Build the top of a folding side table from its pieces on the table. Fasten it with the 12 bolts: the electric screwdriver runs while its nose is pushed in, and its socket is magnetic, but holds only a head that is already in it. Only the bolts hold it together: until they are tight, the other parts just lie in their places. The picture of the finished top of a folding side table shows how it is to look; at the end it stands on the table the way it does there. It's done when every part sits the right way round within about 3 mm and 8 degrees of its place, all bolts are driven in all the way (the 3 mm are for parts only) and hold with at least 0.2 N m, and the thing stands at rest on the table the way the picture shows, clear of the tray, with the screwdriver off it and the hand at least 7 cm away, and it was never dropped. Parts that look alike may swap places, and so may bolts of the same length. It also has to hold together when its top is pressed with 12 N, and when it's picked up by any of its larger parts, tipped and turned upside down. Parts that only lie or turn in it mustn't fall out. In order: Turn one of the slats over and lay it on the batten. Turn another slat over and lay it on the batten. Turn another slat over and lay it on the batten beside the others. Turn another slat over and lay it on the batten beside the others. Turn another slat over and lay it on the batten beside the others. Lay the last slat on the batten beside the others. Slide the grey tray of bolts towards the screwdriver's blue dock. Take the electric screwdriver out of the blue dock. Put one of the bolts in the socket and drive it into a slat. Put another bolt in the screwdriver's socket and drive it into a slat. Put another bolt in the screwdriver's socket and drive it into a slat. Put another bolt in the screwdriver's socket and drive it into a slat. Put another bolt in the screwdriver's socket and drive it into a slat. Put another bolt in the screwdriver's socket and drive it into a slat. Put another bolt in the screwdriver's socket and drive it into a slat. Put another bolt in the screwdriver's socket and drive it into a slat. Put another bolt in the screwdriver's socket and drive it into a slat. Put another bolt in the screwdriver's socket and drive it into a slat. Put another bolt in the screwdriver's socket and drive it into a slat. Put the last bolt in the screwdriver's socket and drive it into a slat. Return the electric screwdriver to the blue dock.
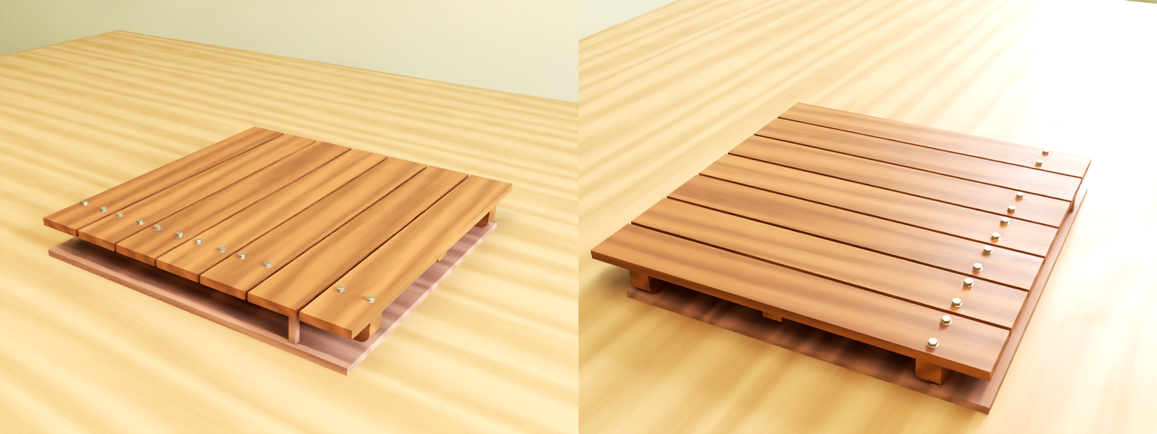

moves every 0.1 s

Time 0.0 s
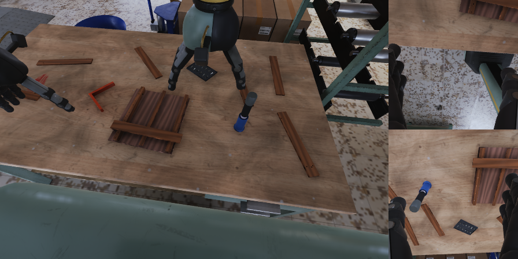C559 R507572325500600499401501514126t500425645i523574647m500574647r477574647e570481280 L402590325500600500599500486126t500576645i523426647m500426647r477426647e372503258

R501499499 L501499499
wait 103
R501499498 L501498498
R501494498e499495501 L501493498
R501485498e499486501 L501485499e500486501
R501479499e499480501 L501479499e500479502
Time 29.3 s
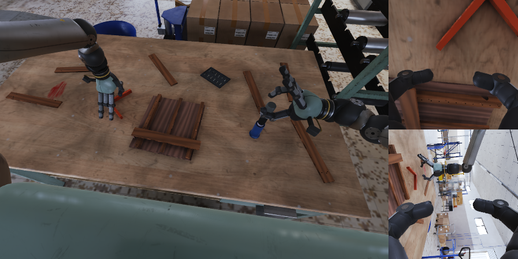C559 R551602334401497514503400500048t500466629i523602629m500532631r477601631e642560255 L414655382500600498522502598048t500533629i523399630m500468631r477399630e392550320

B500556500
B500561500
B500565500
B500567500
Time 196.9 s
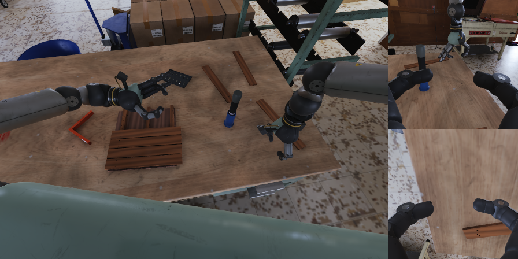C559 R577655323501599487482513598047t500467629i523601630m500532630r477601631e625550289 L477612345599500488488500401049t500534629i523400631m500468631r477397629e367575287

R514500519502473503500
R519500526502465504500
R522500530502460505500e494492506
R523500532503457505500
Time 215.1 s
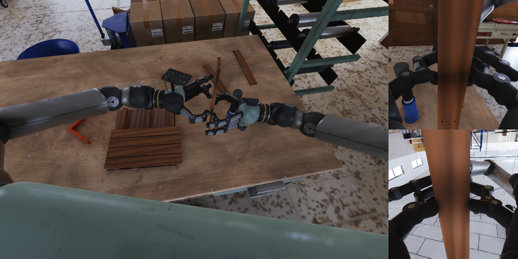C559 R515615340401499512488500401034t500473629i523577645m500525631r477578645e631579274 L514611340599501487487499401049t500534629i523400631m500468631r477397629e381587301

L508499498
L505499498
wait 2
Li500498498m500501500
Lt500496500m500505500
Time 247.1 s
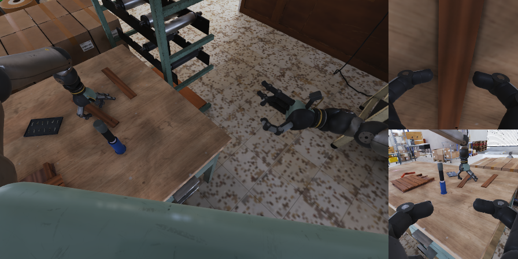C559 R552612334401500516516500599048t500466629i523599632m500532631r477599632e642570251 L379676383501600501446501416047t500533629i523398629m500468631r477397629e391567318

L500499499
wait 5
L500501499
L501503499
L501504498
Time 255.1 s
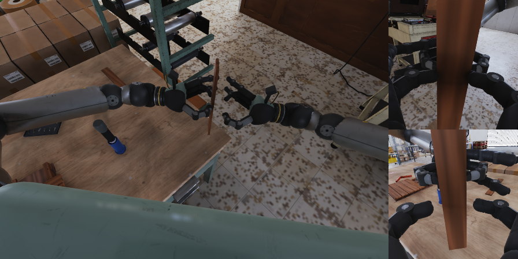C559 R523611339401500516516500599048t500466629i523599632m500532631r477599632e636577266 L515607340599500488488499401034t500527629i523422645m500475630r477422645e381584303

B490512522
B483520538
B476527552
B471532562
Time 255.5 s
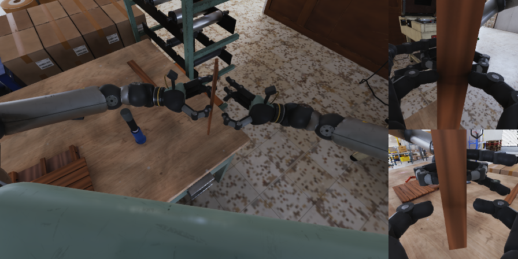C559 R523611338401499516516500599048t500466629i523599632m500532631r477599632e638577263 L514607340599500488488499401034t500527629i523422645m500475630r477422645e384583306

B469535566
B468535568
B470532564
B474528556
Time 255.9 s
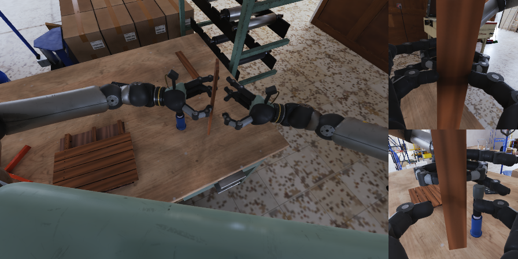C559 R524611339401500516516500599048t500466629i523599632m500532631r477599632e640577264 L515607340599500488488499401034t500527629i523422645m500475630r477422645e386583307

B481522543
B488514528
Lm500523489 B495506513
B497507512
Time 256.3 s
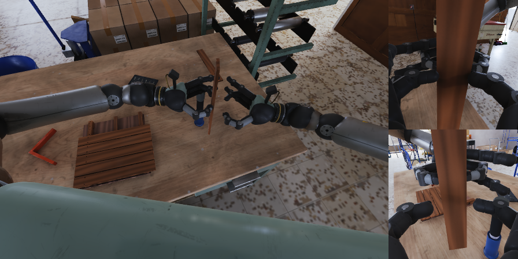C559 R524611339401500516516500599048t500466629i523599632m500532631r477599632e637577266 L515607341599500488488499401034t500527629i523422645m500475630r477422645e383584304

B496515523
B492526539
B488536553
B485543563
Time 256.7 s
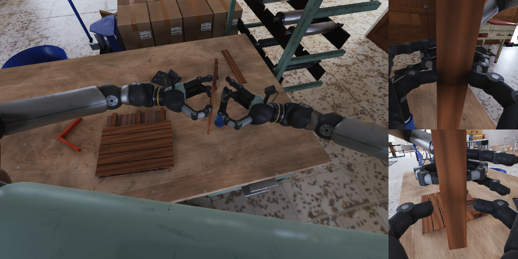C559 R522611338401499516516500599048t500466629i523599632m500532631r477599632e638577262 L514607340599500488488499401034t500527629i523422645m500475630r477422645e384583305

Lt500484490 B484545566
B484545567
R504500499 B485541563
Lm500524489 B487535555
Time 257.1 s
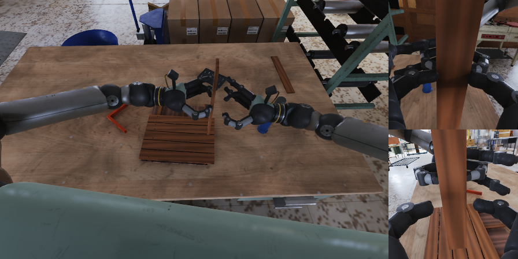C559 R524611339401500516516500599048t500466629i523599632m500532631r477599632e636577265 L515607340599500488488499401034t500527629i523422645m500475631r477422645e382583303

B491526541
B494517526
B498508511
B501508512
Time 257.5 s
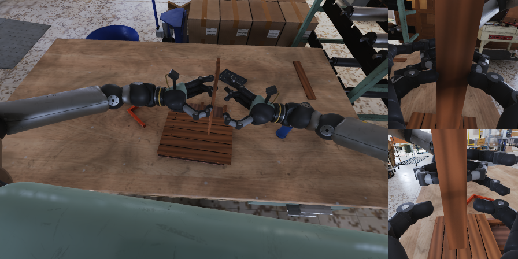C559 R524611339401500516516500599048t500466629i523599632m500532631r477599632e637577265 L515607340599500488488499401034t500526629i523422645m500474631r477422645e383584304

B502517526
B502530543
B503540555
B503546564
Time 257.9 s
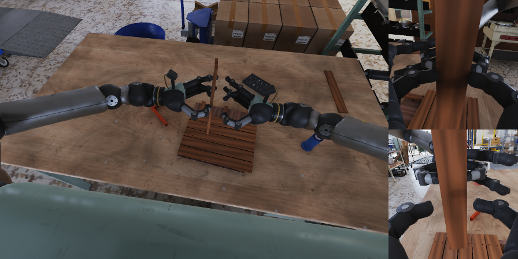C559 R522612339401499516516500599048t500466629i523599632m500532631r477599632e633577266 L513607340599501488488499401034t500526629i523422645m500474631r477422645e379583303

B502547567
L504498497501500500500m500525488 B502547567
B502542561
B502535551
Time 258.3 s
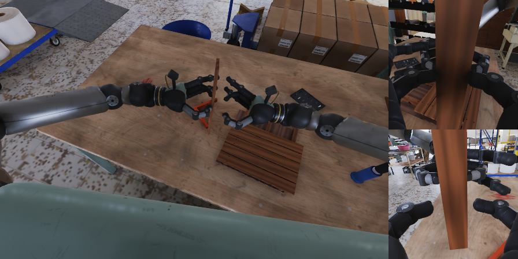C559 R524611338401500516516500599048t500466629i523599632m500532631r477599632e639577262 L515607340599500488488500401034t500526629i523422645m500474631r477422645e386583305

B502527539
B501515522
hold
hold
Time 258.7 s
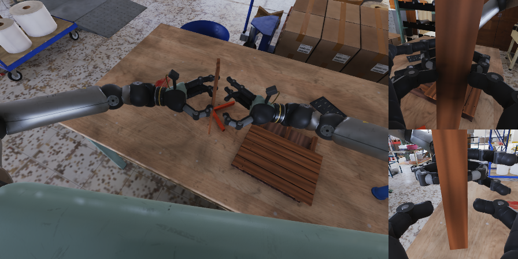C559 R524611338401500516516500599048t500466629i523599632m500532631r477599632e638577265 L516607340599500488488500401034t500526629i523422645m500474631r477422645e383584303

hold
hold
hold
Lt500485491
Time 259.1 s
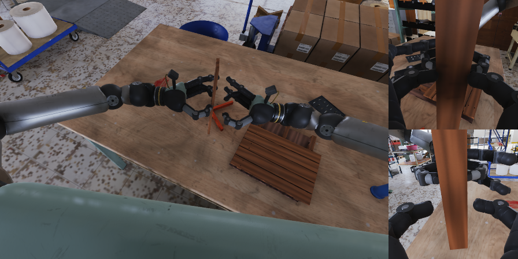C559 R523612339401499516516500599048t500466629i523599632m500532631r477599632e635577266 L515607340599500488488500401034t500526629i523422645m500474631r477422645e381584303

hold
hold
hold
hold
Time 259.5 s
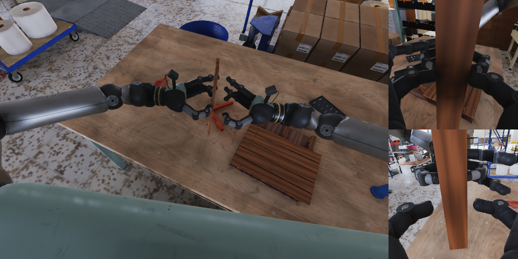C559 R523611339401499516516500599048t500466629i523599632m500532631r477599632e636577266 L515607340599500488488500401034t500526629i523422645m500475631r477422645e381584303

hold
hold
hold
Lm500525487
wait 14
Lt500485492
hold
hold
hold
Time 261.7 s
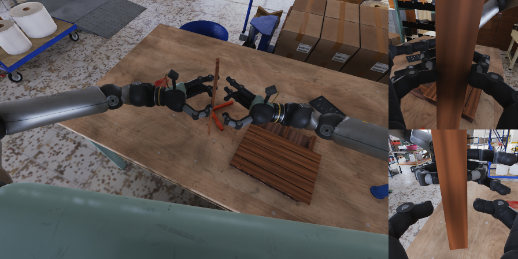C559 R523611339401500516516500599048t500466629i523599632m500532631r477599632e636577266 L515607340599500488488500401034t500526629i523422645m500475631r477422645e381584303

R498499500500499500500
R495499500500497500500
R490500502500495500500
R485500504500492499500
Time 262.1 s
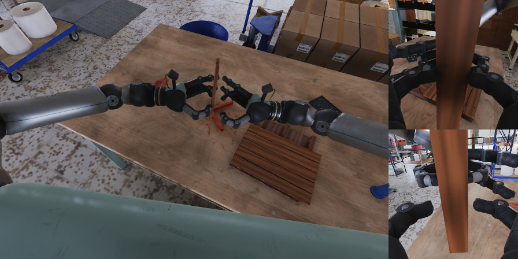C559 R520612340401500510510500599048t500466629i523599632m500532631r477599632e634578269 L515607340599500488488500401034t500526629i523422645m500475631r477422645e381584303

R483499504500492499500
R484499502500496500500
R488500500500498500500
R493499499
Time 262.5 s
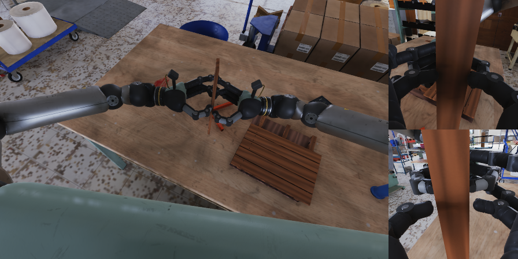C559 R515612341400500504504500600048t500466629i523599632m500532631r477599632e630579275 L515607340599500488488500401034t500526629i523422645m500475631r477422645e381584303

R497499499
hold
hold
Rt500501500i500503497m500498500r500503497
Rt500505500m500494500
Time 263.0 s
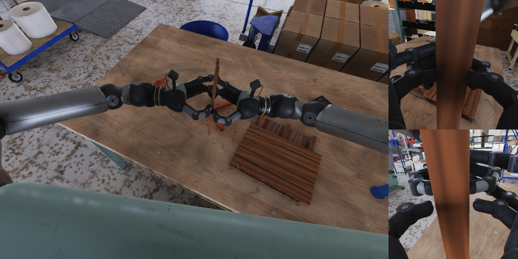C559 R514612341400500504504500600047t500467629i523599633m500531631r477599632e630579276 L515607340599500488488500401034t500526629i523422645m500475631r477422645e381584303

Rt500508500m500491500
Rt500510500m500489500
Rt500506500i500504496m500495500r500504496
Rt500503498i500504497m500494497r500503497
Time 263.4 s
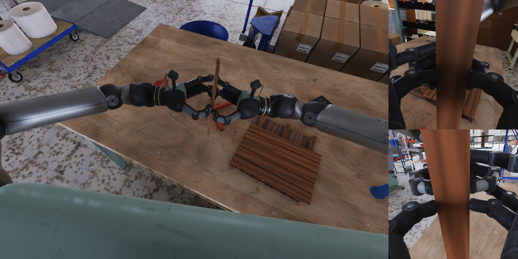C559 R514612341400500504504500600036t500472630i523598633m500526632r477598633e630579276 L515607340599500488488500401034t500526629i523422645m500475631r477422645e381584303

Rt500509495i500501499m500484491r500501499
Rt500515492i500497502m500476486r500498502
Ri500493505m500476486r500496503
Rt500517492i500494505m500476488r500495504 Lm500525486
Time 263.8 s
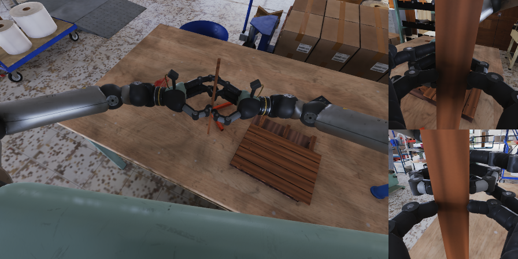C559 R514612341400500504504500600034t500472629i523595635m500524629r477594636e630579276 L515607340599500488488500401034t500526628i523422645m500474632r477422645e381584303

Ri500493505r500495504
Ri500493504m500477489r500495504
Ri500494504r500497502
Ri500493504 Lm500526485
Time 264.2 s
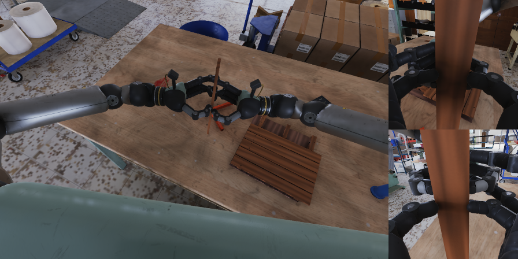C559 R514612341400500503503500600033t500473630i523588640m500524629r477588640e630579276 L515607340599500488488500401034t500526628i523422645m500474632r477422645e381583303

Ri500493504 Lt500486493
Ri500495503r500501499
Ri500496502
Rt500517491i500497501
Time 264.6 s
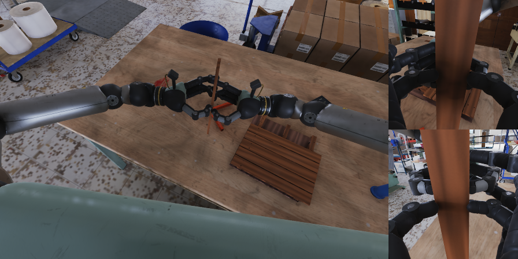C559 R514612341400500503503500600033t500473630i523582644m500524629r477585642e630579276 L515607340599500488488500401034t500526628i523422645m500474632r477422645e381583303

Ri500498501m500477490
Ri500498501 Lt500487494m500524486
Ri500498501 Lt500494498m500512495
Lt500501500m500500501
Lm500499500
Ri500499500 Lt500501500
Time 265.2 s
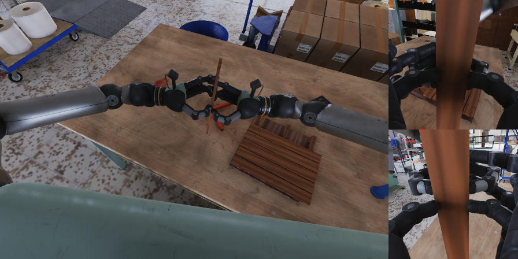C559 R514612341400500504504500600033t500473630i523578645m500523629r477584643e630579276 L515607340599500488488500401034t500527628i523422645m500475632r477422645e381584303

Rt500517490 Lt500501500m500498500
Lt500502500i500498499m500497500r500498499
Lt500507501i500494497m500494499r500494497
Lt500509502i500487493m500494499r500485492
Lt500507502i500486492m500496499r500483490
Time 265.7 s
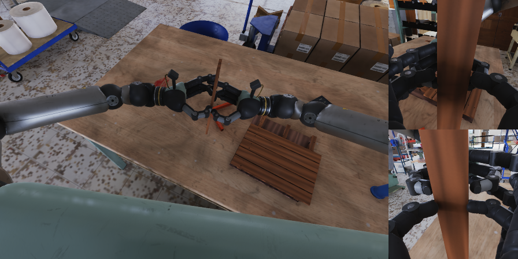C559 R514612341400500504504500600033t500472630i523578645m500523629r477584643e630579276 L515607340599500488488500401042t500530628i523419643m500470632r477419643e381584303

Lt500502500i500487491
Rm500479491 Li500488492r500490493
Rt500518489 Li500491493r500492494
R503499499 L498499499i500494495r500494495
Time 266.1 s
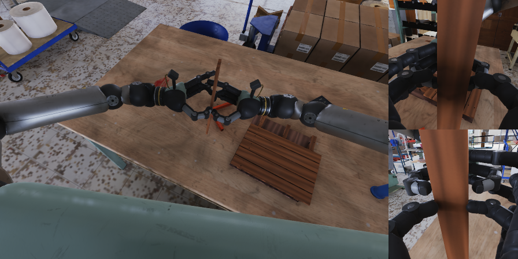C559 R514612341400500504504500600033t500472630i523578645m500523629r477584643e630579276 L515607340599500488488500401049t500534629i523401632m500468631r477401632e381584303

R508499499 L495499499i500497497
R517500498500500499500 L489499500
R527502499498500496500 L483499501i500498499r500499499
R535507500495499490500 L477499501
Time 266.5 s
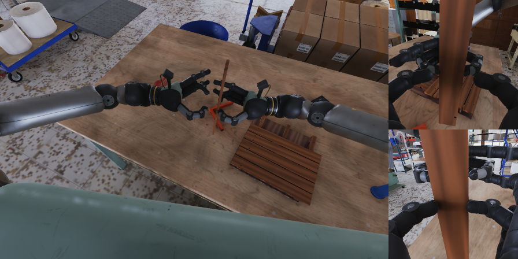C559 R521612340400503504504501600033t500472630i523578645m500523629r477584643e632577272 L510607341599500488488500401049t500534629i523398629m500468631r477398629e379582301

R541514502492498482500e510469496 L471499502
R543517502490498478500m500479492 L466500503500499502500
R544518504489499476500 L462501505500498504500
R544520503489500475500t500518488 L461502506501496507500
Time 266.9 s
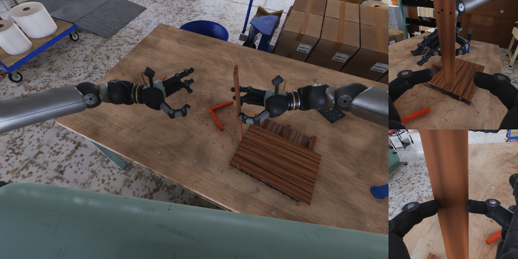C559 R540620342405532500505514599033t500472630i523578645m500523629r477584643e636564271 L496607343599503490490500401049t500534629i523397629m500468631r477398629e371577294

R543520503490501475500 L461504506502495511500
R543520503490501475500e493471515 L463505507502493514500
R544519503490502474500 L465505508502492516500e486475482
R543518503491503474500 L466506508502491518500
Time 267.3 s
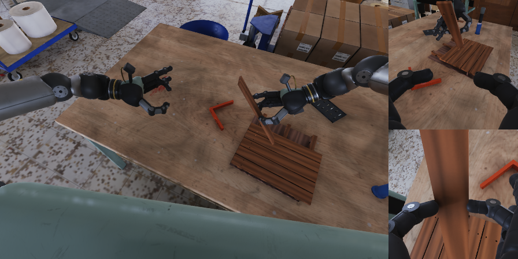C559 R559629343423563495515526595033t500473630i523578645m500523630r477584643e635552275 L480609347597523500500501400049t500534629i523397629m500468631r477398629e364566285

R542519502492503474500 L466505508502491519500
R542522502493504474500 L467507508502491519500
R544521503494505473500 L466506509502490519500
R543521503494505474500e485495520 L468506508502491518500
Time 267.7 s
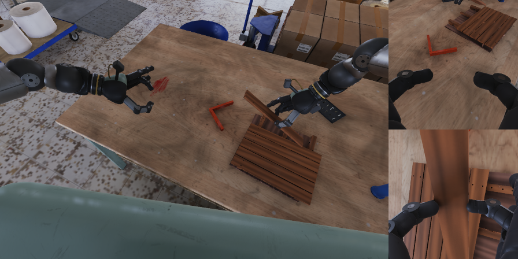C559 R579639344450586491531528591033t500473630i523578645m500523630r477584643e630545282 L465613351586548515514506401049t500534629i523397629m500468631r477398629e360559277

R542521504495505474500 L470504508502492517500
R539522503496505475500 L473505507502492516500
R537524503497505477500 L475505506502493515500
R528527501498504482500 L479504505502494513500
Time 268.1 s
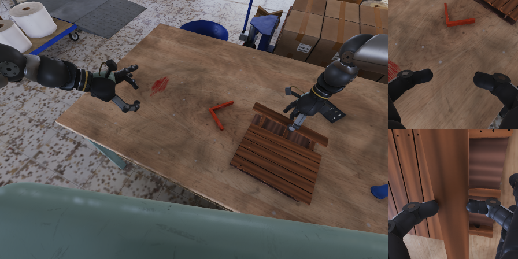C559 R597650346482598487548520586033t500473630i523578645m500523630r477584643e624545289 L452616355570566526523514404049t500534629i523397629m500468631r477398629e359556273

R516529500500502490500e492520511 L483503504501494510500
R506528499500501495500 L486502503501495508500e501498502
R503524498m500479492 L489502502501497507500
R500516499 L493502500500498505500
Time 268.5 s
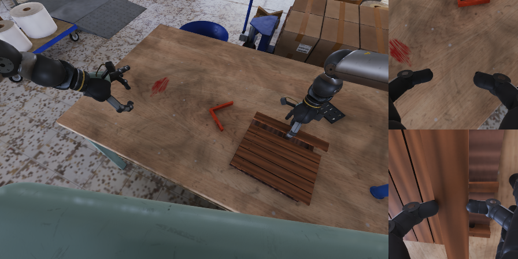C559 R601662346492599486551517584033t500473630i523578645m500523630r477584643e621554293 L445619357559574532528518406049t500534629i523397629m500468631r477398629e359556273

R499508500 L495498501500499503500
R500504499 L498500499500499502500
R500501499m500478491
hold
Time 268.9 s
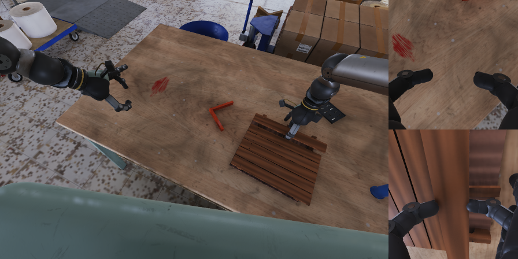C559 R601665346492599486551516584033t500473630i523578645m500524630r477584643e621555293 L444619358556576533529520406049t500534629i523397629m500468631r477398629e359556273

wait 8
Rt500518488
hold
hold
hold
Rm500478492
hold
hold
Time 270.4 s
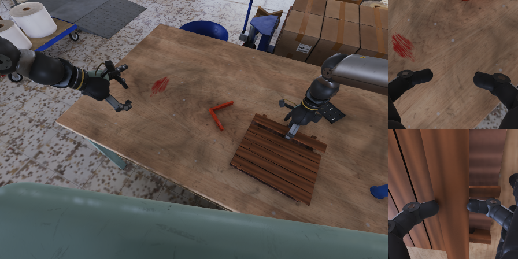C559 R601665346492599486551516584033t500473630i523578645m500524631r477584643e621555293 L444619358556576533529520406049t500534629i523397629m500468631r477398629e359556273

Rt500517488m500477490
hold
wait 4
R501501499
R501504499501500500500
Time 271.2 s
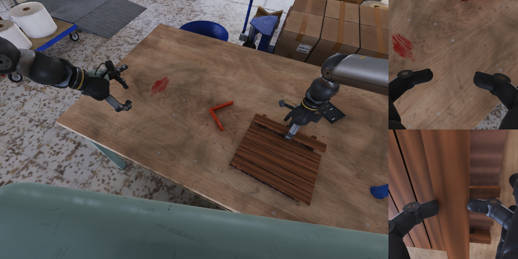C559 R601665346492599486551516584033t500473629i523578645m500524631r477584643e621555293 L444619358556576533529520406049t500534629i523397629m500468631r477398629e359556273

R501505499
R501505499
R501504500
R501504500
